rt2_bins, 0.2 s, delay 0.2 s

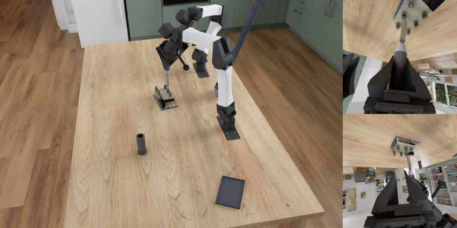R 226 -163 200, 53 52 -67, -71 71 -1, 22. L 315 -18 211, 31 -52 -80, 87 50 1, 32. Camera 510 1535 1064, -11 -79 -60, -99 16 -4

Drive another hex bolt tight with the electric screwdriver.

0 128 128 128 128 128 128 179 128 127 126 128 128 129 164
